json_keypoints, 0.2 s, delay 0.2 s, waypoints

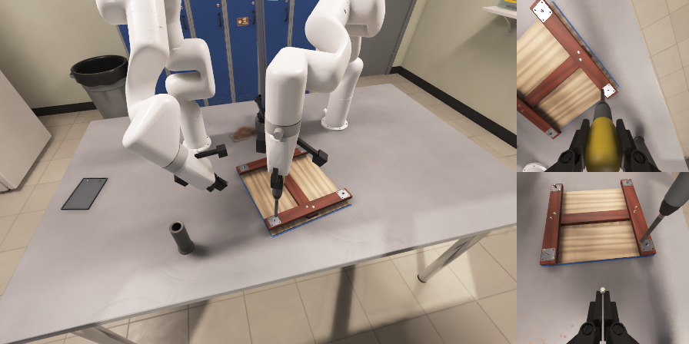R 443 -255 131, -5 58 -81, 100 9 0, 2. L 533 -95 215, 0 -1 -100, 89 -46 1, 34. Camera 940 -231 658, -69 14 -71, 22 98 -2
{"right": {"points": [449.3, -325.0, 228.6, 432.1, -256.3, 131.2, 453.9, -254.3, 131.2]}, "left": {"points": [532.6, -93.9, 335.5, 557.1, -107.9, 215.7, 509.0, -82.9, 215.2]}}

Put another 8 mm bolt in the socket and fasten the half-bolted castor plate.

{"right": {"points": [449.3, -325.2, 228.7, 433.0, -256.4, 131.3, 453.0, -254.9, 131.1]}, "left": {"points": [532.2, -93.6, 329.4, 541.1, -99.5, 209.5, 523.3, -90.2, 209.4]}}
